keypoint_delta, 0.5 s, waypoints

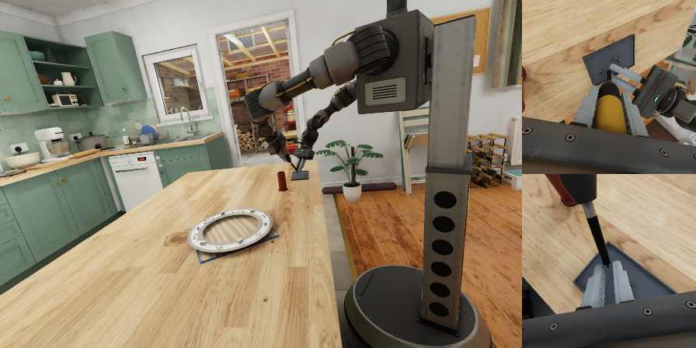R 152 393 1351, -47 79 -40, -64 0 76, 13. L 89 296 1298, 44 82 37, 50 -57 65, 30. Base. Camera 440, -4 28 96, 99 15 0

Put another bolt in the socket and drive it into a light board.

R489496495511513515538528527 L459483470479522477507488515
